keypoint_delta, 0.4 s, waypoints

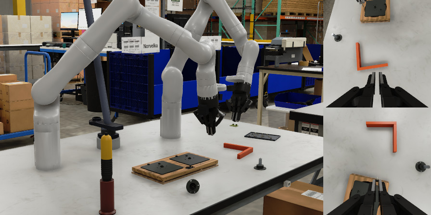R 190 381 1647, 14 96 24, 84 2 -55, 5. L 325 377 1876, -22 90 -38, -73 11 68, 8. Camera 1275, 0 18 98, 100 -1 0

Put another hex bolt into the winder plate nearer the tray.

R500543488473511441463510446 L545520554526518547518516530
